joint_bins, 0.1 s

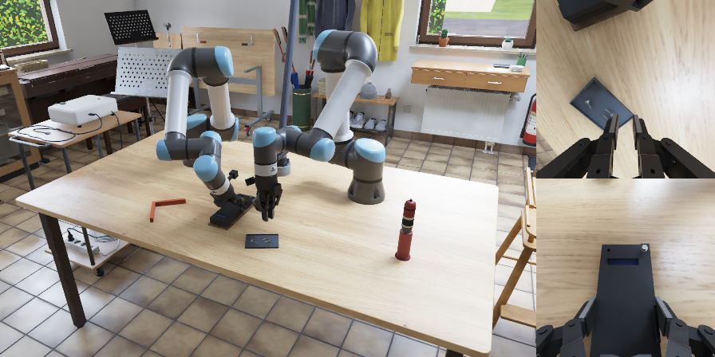R joints 29 33 95 96 74 24, 402 1 32, -58 0 -82, -1 100 0, 71. L joints 15 9 124 135 94 88, 478 186 85, 5 5 -100, -96 29 -4, 20. Camera 1565 768 819, -79 -42 -44, -46 89 -2

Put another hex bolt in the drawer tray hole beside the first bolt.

128 128 128 128 128 128 179 127 136 116 120 126 141 59
